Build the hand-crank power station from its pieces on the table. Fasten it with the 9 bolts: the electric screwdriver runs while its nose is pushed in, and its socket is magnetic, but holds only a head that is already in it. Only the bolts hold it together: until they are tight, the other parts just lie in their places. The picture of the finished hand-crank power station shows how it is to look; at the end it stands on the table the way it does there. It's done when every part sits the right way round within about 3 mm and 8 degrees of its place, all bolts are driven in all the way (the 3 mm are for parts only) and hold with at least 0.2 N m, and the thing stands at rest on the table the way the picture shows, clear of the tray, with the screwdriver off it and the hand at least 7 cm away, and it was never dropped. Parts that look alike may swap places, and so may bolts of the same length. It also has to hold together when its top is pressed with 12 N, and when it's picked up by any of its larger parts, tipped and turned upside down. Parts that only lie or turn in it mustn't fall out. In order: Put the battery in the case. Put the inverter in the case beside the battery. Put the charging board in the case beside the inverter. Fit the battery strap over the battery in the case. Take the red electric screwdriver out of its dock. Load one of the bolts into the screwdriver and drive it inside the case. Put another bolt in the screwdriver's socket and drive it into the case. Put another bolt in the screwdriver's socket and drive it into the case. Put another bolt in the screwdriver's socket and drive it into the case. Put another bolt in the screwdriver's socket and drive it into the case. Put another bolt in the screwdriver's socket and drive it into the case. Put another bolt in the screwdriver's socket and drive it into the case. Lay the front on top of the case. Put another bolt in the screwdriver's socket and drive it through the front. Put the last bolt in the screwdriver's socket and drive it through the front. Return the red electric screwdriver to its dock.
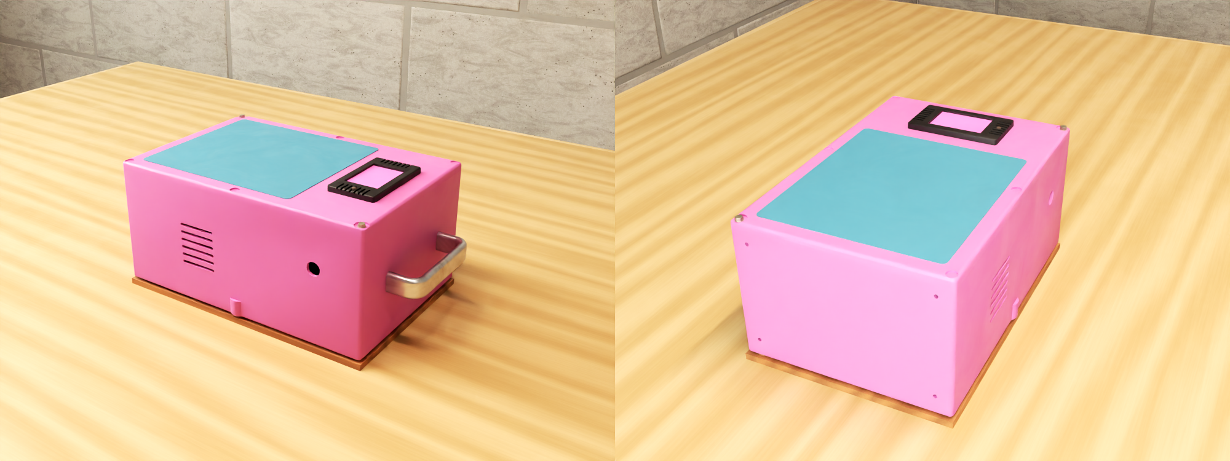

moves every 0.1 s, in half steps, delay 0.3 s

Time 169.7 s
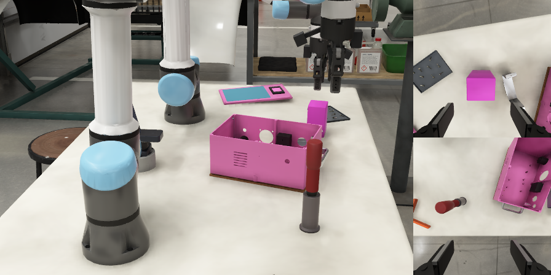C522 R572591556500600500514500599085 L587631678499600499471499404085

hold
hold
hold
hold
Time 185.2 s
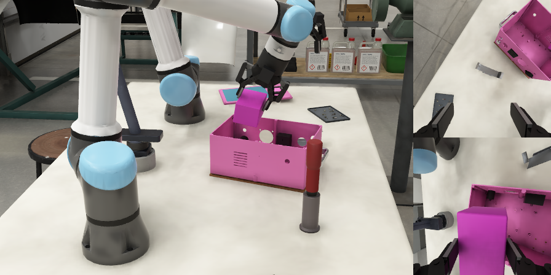C522 R524620610462590519587542474070 L574601676504599488408499461085

R491582501497502501500 L505504517
R499570497
R501554498
R501534498
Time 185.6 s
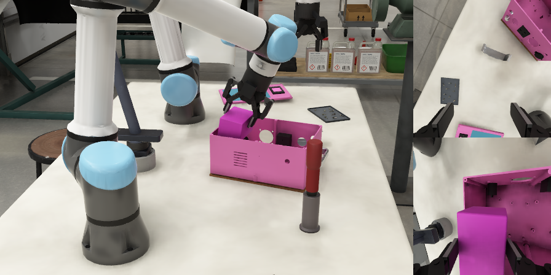C522 R519635612462591516584541464070 L576602684500600499407500463085

R501514498
hold
R502496501
hold
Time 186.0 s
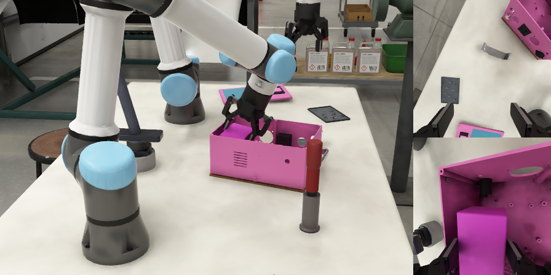C522 R518644612462591516584541464070 L576602684500600500407500463085

hold
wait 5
R502506501
R501520503
R501532503
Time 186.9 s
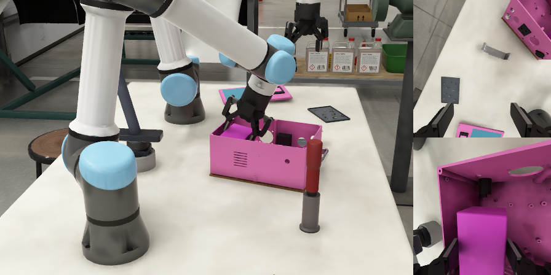C522 R519644612463591516584541464070 L576602684500600500407500463085

R501538503
R501532503
R502522501
R502510501
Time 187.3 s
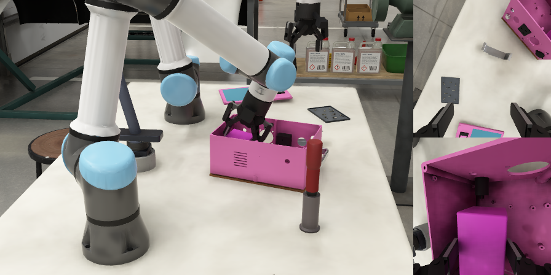C522 R519650612462591516584541464070 L576602684500600500407500463085

R500508500
R500506500
hold
hold
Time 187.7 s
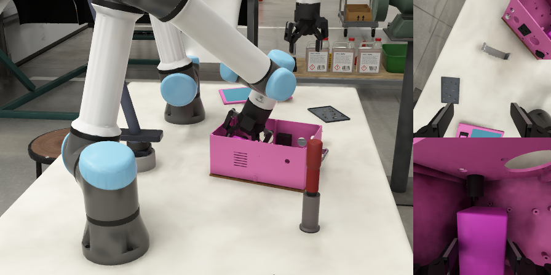C522 R519654613463591516584541464070 L576602684500600500407500463085

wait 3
R499496497
hold
R500498500
R500502500
hold
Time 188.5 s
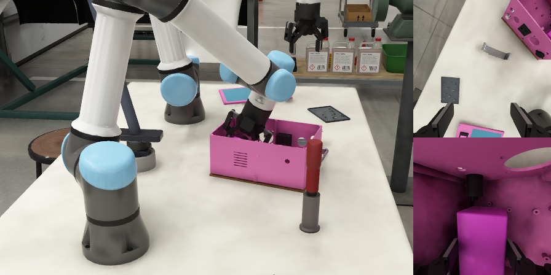C522 R519654612463591516584541464070 L576602684500600500407500463085

R500500500
hold
hold
R500500500500500500514
R500500500502500501509
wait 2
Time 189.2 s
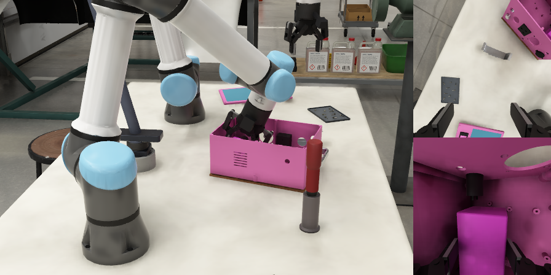C522 R519655612463591516584540464071 L576602684500600500407500463085

R503496499
R507488498
R510480497
R510478495500502500500
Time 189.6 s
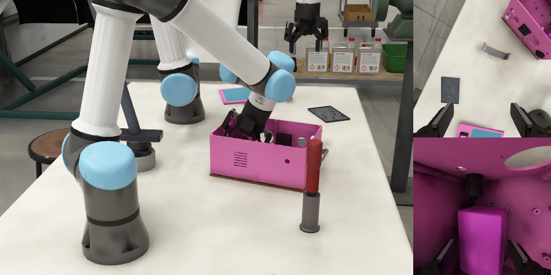C522 R519654612463591517584541464079 L576602684500600500407500463085

R508482496500502500479
R504490500
hold
hold
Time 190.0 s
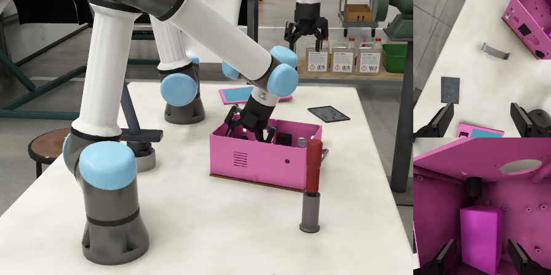C522 R521650611463591517584541463079 L576602684500600500407500463085

R498500499
R490500503
R485500507
R482502508
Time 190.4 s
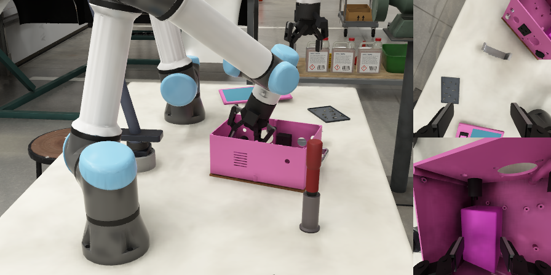C522 R521650611463591517584541463058 L576602684500600500407500463085

R485502507
R487502506
R492500504
hold
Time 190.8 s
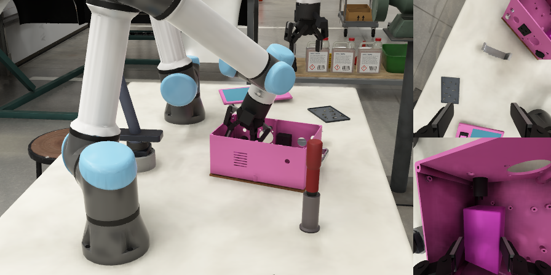C522 R518650613463591517584541463058 L576602684500600500407500463085

R497500501
hold
hold
hold
hold
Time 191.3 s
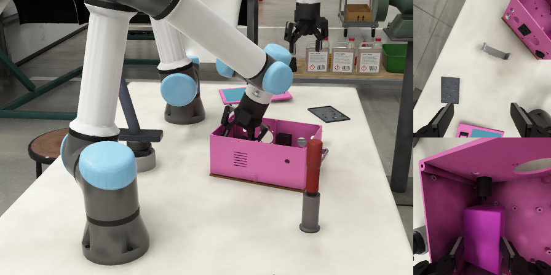C522 R517650613463591517584541464059 L576602684500600500407500463085

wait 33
R500498500
R503482497
R508462495
R510438497
R506420496498500499503
R513414488498502499503
R522418474497504501494
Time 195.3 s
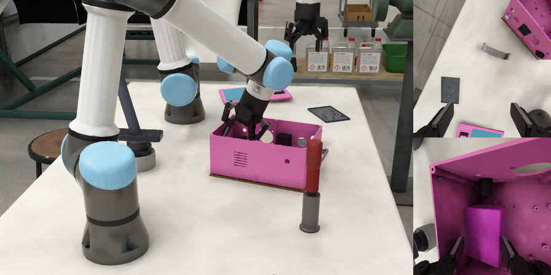C522 R518644613463591517584541463058 L576602684500600500407500463085

R536428456495506502500
R548436441494508500500
R552444434492508499500
R554448428491510501500
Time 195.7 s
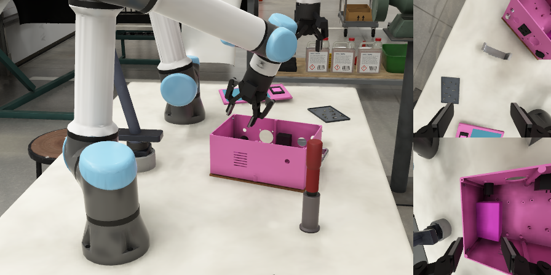C522 R522626608464592517583540461056 L576602684500600500407500463085

R553456426491510501500
R553458421490510498500
R550464416490510498500
R547470413489512500500
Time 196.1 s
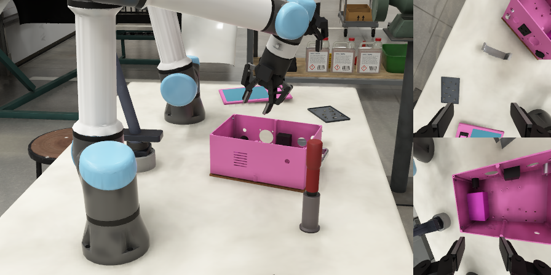C522 R533614594466593515580537453056 L576602684500600500407500463085

R542476409489512500500
R540482404490512498500
R535486404490512498500
R532490401490512498500
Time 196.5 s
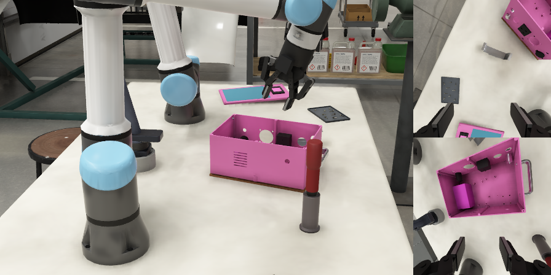C522 R544606575468594512576533443056 L576602684500600500407500463085

R525492398490512498500
R519496398490512498500
R512500398488512498500
R509504395487512500500
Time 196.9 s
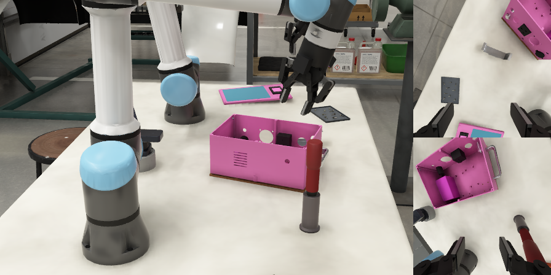C522 R551603554470595509570528435056 L576602684500600500407500463085

R502508396489512500500
R498512397490512498500
R492514395488512498500
R490518396488514498500
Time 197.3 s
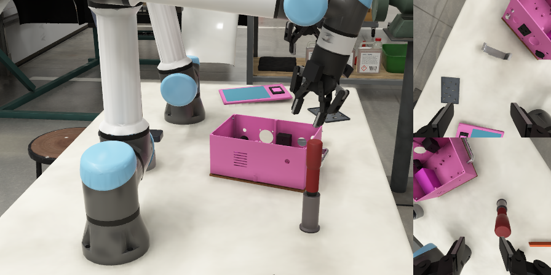C522 R554603531472596505564523426056 L576602684500600500407500463085

R484522400488514498500
R477528402488512498500
R471532406490512498500
R466538406490512498500
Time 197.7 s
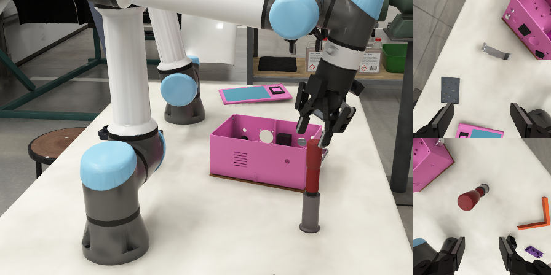C522 R552606509474596502556517419056 L576602684500600500407500463085

R466544413488512498500
R464550418488512498500
R461558421490512498500
R458562429490510498500
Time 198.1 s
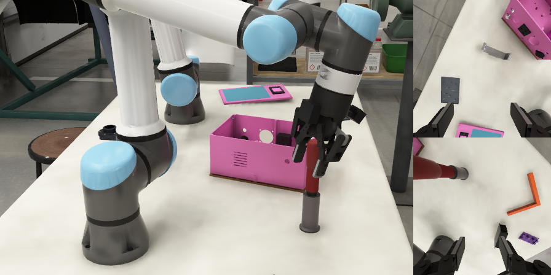C522 R546613488475597498548511413056 L576602684500600500407500463085

R459564433490510498500
R460564440490510498500
R464564453492508499500
R471560464494504500500
